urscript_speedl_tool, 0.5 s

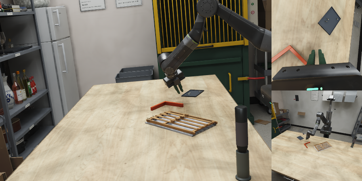R 205 474 1844, 33 86 39, 89 -41 17, 11. Base. Camera 1312, -3 24 97, 99 11 0

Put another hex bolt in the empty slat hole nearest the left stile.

speedl(in_tool([0.056, 0.060, 0.046, 0.01, -0.16, 0.71]), a=5)
rq_move(229)
set_base([0.000, 0.000, 0.000])
